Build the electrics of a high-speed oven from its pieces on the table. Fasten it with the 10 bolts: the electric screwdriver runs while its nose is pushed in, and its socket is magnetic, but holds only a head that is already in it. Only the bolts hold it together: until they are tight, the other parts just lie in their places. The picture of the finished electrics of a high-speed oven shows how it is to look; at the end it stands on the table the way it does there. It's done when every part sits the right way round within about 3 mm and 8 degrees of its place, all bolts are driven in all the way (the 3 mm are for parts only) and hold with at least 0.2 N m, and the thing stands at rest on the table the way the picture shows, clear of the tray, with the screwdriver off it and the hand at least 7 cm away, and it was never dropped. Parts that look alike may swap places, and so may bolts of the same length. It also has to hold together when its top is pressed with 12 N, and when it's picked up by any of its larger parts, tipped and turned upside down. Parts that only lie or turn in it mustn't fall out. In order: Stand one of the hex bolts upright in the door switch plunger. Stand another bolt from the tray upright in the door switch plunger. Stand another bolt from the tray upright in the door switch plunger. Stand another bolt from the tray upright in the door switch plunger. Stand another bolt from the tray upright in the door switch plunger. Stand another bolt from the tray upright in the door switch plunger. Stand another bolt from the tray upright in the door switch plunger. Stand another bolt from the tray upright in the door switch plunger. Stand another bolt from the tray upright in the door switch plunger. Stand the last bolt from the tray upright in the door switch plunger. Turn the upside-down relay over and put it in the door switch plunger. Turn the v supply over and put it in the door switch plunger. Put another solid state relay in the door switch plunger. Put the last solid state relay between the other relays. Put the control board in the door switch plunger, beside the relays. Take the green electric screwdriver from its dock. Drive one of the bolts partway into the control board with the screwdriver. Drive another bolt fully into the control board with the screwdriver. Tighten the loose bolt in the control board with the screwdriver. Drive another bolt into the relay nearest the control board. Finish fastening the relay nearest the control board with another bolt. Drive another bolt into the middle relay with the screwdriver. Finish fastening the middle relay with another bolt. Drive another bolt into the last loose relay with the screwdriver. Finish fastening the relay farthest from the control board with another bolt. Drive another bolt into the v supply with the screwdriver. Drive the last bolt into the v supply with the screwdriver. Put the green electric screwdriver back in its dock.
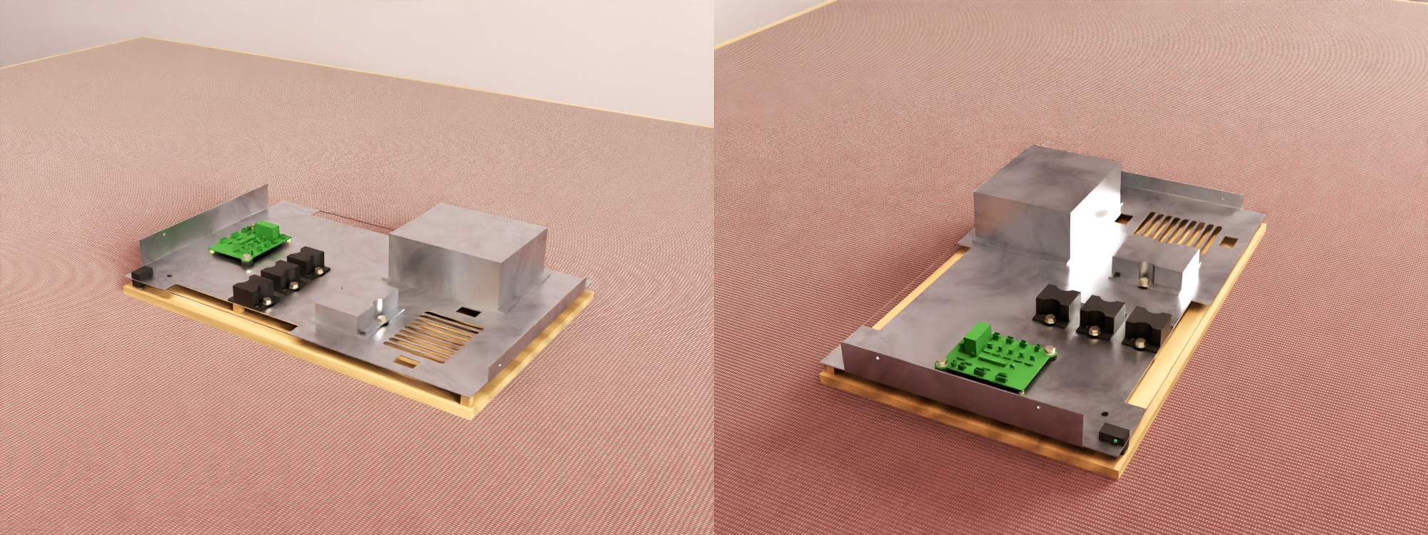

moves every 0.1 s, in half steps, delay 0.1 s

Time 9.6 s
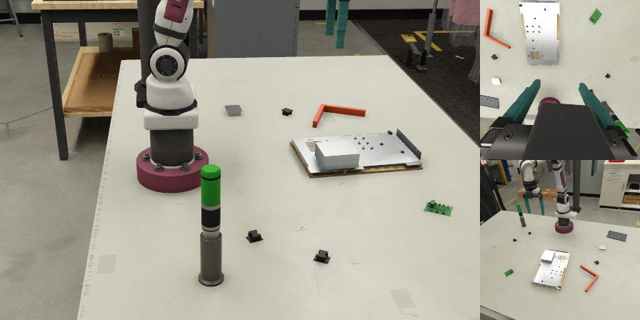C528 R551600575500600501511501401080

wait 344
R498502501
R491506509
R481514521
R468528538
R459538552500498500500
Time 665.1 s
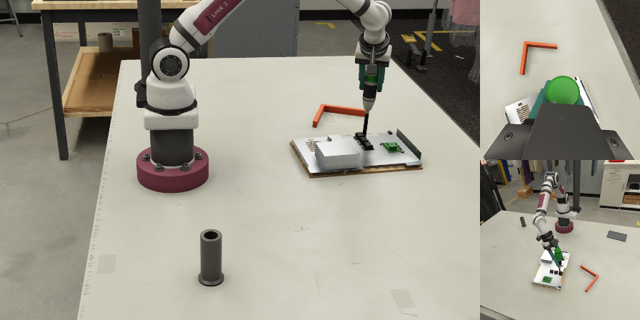C528 R586647629514587548596501471033

hold
hold
hold
hold
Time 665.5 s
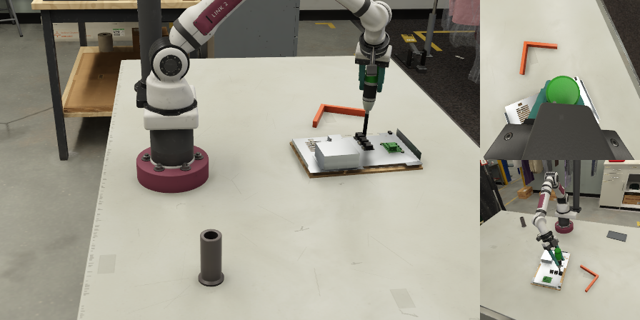C528 R586647629514587548596501471033

hold
hold
R500508500
hold
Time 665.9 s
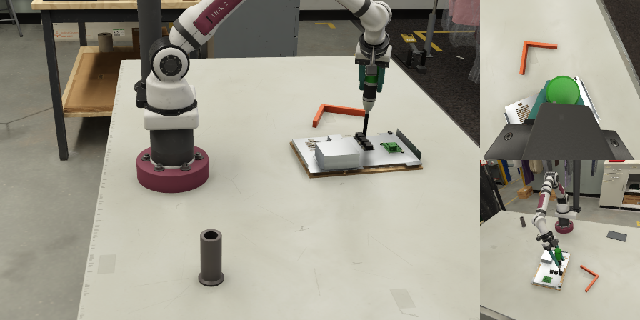C528 R586647629514587548596501471033

hold
hold
hold
hold
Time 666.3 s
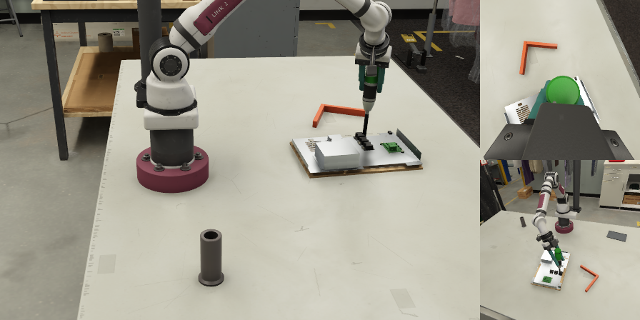C528 R586647629514587548596501471033

hold
hold
R500508500
hold
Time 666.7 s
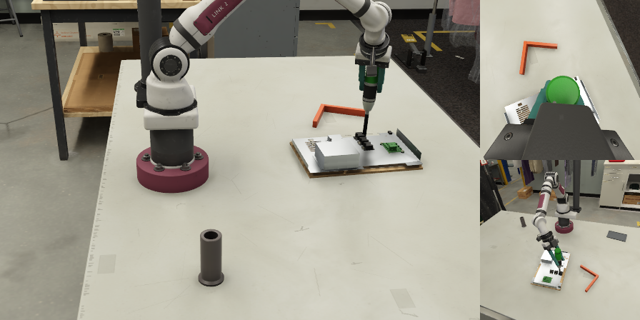C528 R586648629514587548596501471033

hold
hold
hold
hold
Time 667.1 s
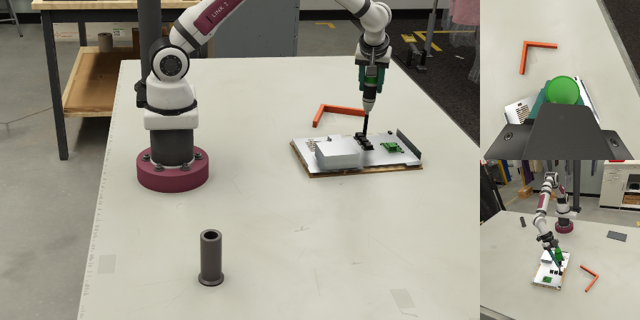C528 R586648629514587548596501471033

hold
R500508500
R500508500
hold
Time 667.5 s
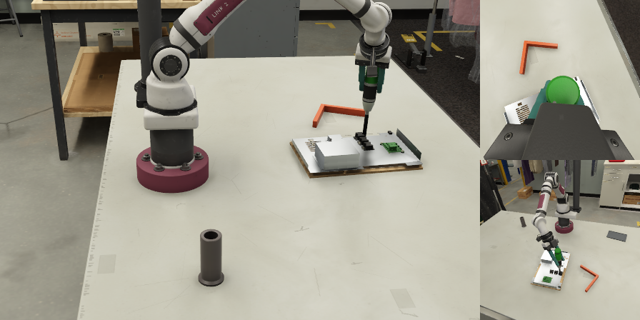C528 R586648629514587548596501471033

hold
hold
hold
hold
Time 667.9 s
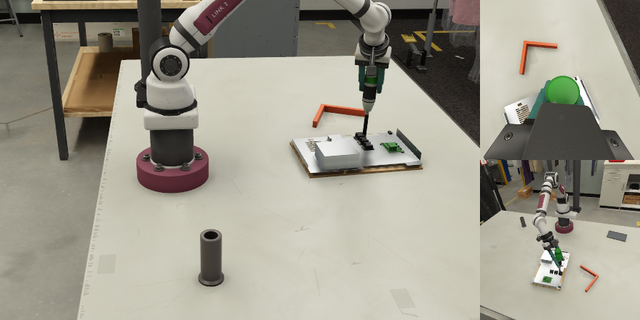C528 R586648629514587548596501471033

hold
R500504500
R500500500
R500494500
